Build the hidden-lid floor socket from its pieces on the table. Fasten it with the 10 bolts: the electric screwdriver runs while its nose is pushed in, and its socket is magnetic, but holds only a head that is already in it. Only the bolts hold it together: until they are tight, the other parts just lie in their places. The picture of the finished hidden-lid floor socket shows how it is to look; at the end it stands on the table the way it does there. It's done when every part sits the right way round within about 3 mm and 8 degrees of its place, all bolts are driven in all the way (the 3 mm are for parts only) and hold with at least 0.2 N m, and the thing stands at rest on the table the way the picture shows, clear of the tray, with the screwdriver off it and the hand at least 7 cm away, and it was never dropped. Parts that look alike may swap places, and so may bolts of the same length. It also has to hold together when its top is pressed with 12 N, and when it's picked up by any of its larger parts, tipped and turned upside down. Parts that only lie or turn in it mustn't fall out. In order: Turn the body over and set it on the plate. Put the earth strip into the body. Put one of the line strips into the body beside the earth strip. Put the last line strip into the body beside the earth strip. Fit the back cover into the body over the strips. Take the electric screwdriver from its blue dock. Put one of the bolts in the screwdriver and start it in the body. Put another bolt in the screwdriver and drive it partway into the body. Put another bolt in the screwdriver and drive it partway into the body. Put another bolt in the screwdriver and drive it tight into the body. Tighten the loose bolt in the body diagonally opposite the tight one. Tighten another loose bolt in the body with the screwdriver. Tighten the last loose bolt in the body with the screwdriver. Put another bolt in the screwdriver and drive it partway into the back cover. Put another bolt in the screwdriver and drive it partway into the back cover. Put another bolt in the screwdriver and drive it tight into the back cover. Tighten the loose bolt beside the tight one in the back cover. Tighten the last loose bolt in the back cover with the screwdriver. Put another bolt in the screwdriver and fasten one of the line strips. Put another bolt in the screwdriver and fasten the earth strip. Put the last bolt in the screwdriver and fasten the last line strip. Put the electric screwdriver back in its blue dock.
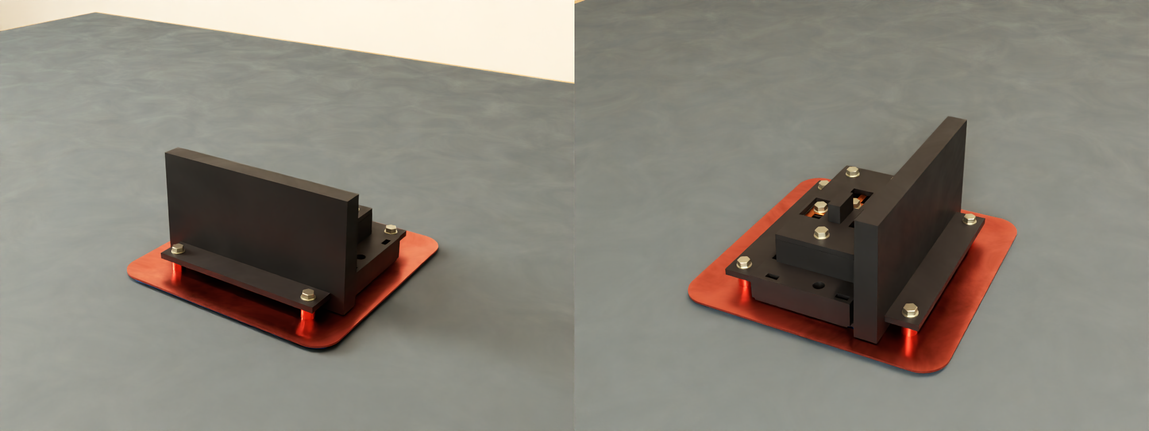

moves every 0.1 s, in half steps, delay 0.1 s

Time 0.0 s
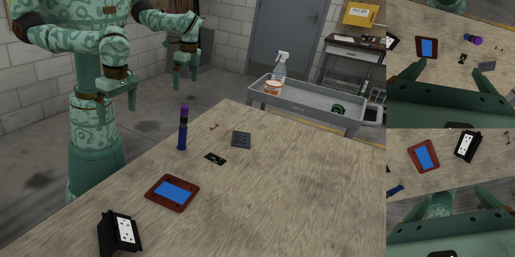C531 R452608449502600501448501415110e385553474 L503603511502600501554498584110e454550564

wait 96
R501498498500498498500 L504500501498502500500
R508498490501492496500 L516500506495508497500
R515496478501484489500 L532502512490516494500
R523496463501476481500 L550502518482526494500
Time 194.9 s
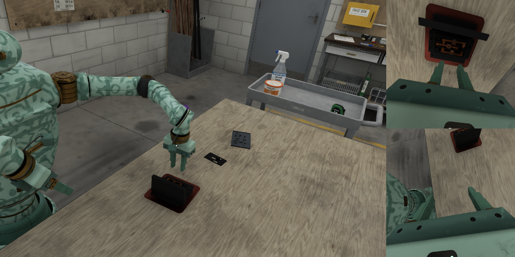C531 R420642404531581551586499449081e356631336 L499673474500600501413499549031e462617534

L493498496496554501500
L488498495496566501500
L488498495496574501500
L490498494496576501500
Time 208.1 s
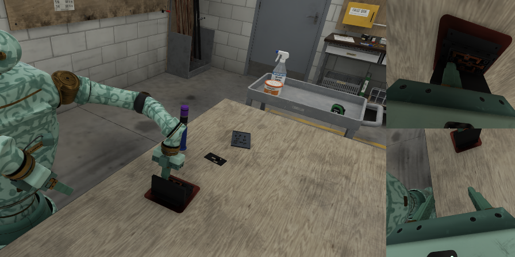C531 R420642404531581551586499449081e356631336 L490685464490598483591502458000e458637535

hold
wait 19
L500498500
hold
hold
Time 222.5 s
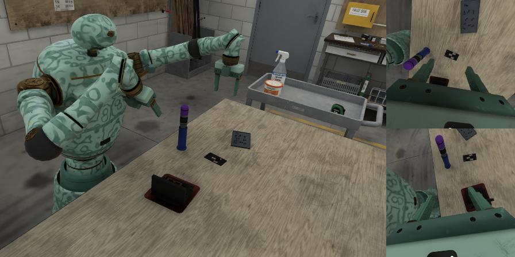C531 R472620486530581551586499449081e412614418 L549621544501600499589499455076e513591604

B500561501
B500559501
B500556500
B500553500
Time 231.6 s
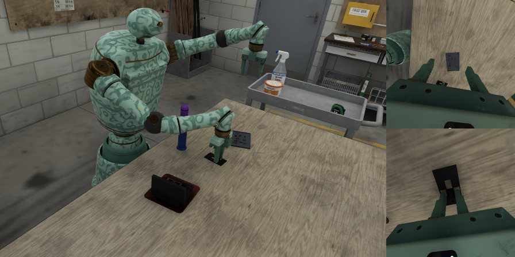C531 R545694518499600500559501581022e473646511 L584621601501600499589499455076e549591661

hold
R500498500500500500494
hold
R500498500500500500494
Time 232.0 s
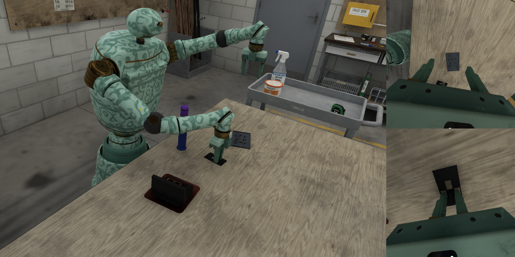C531 R545695518499600500559501581016e473646511 L584621601501600499589499455076e549591661

hold
R499498502500500500497
hold
R498498500500500500497
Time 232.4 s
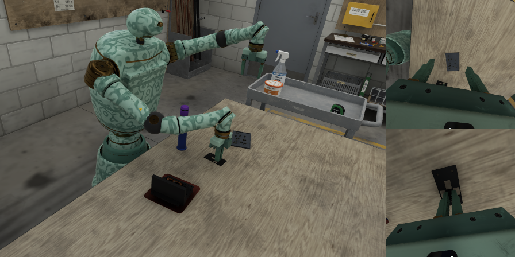C531 R545694518499600500559501581007e473646511 L584621601501600499589499455076e549591661

hold
hold
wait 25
R498490500
R498478500
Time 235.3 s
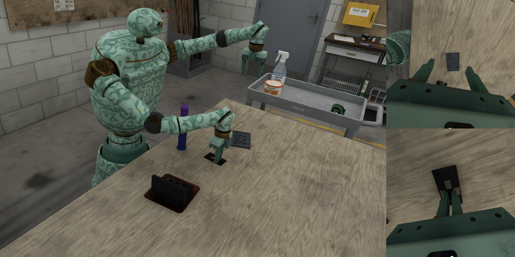C531 R545694518499600500559501581007e473646511 L584621601501600499589499455076e549591661

R498462499500504500500
R494454493500510500500
R486454485500524500500
R475464475500540500500
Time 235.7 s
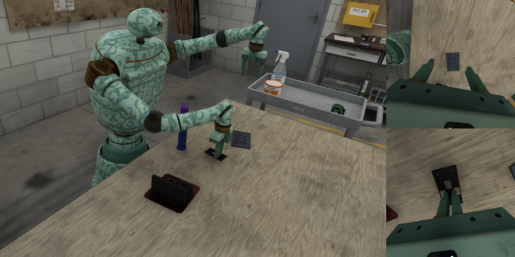C531 R544686517499600500564501577007e474644509 L584621601501600499589499455076e549591661

R464476464500556500500
R457482455500570500500e464502449
R452484450500578502500
R452486450502580501500
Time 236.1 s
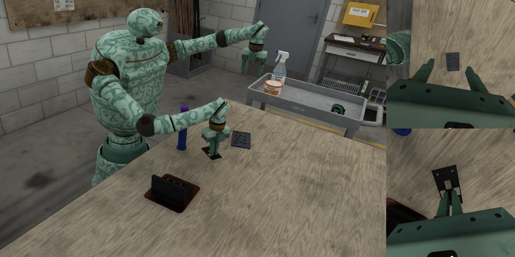C531 R536681509500600500591500542007e468643500 L584621601501600499589499455076e549591661

R452486450500580502500
R452488448500580502500
R454488450500580502500
R454486450502582500500e454480456
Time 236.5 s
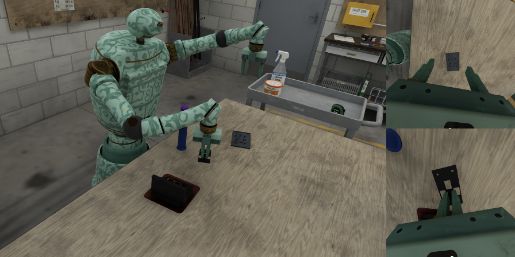C531 R525678499500600501599500483007e458640487 L584621601501600499589499455076e549591661

R452484450500580500500
R450484451500580502500
R452484450500580502500
R452486448502580500500
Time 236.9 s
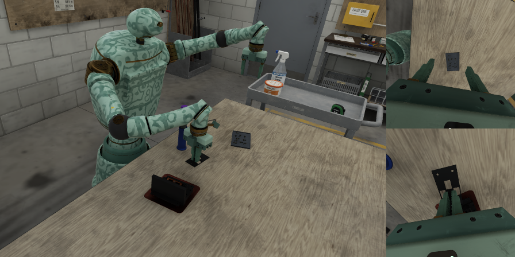C531 R516676490500600501577500436007e448635478 L584621601501600499589499455076e549591661

R452486448502578500500
R452486450500578502500e450480476
R452488450500580502500
R453490452500580500500
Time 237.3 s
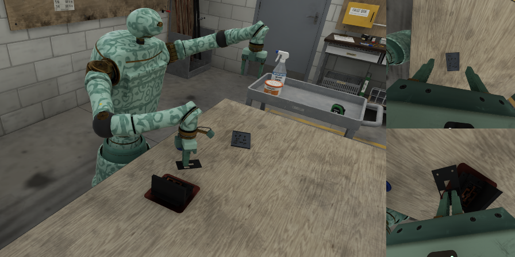C531 R504673479501600501519501402007e436629471 L584621601501600499589499455076e549591661

R453492454500576500500
R458498459500566500500
R469512469500550502500
R478528479500534502500
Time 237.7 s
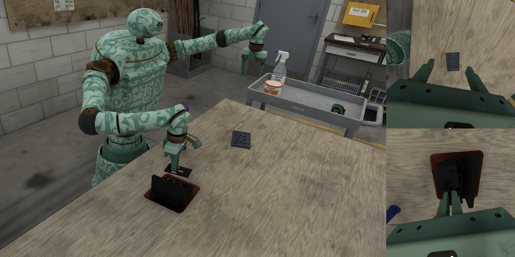C531 R497672471502600500471501404007e426625468 L584621601501600499589499455076e549591661

R489540488500518500500
R497540495
R500526498
R500512500
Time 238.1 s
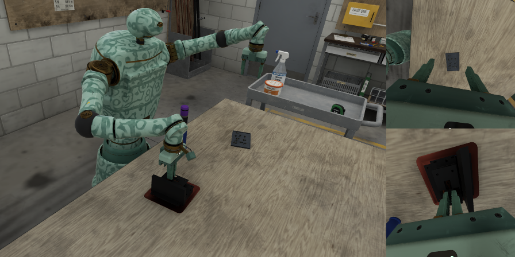C531 R494680468501600501455501410007e423628468 L584621601501600499589499455076e549591661

R498506500
R498506500
R500504500
R500502502
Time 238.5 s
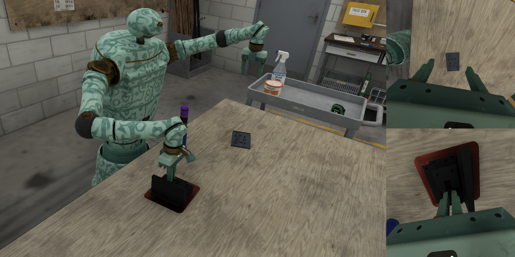C531 R494682468501600501456501410007e423629468 L584621601501600499589499455076e549591661

hold
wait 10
R500500500
R498504500500502500500
R496506501
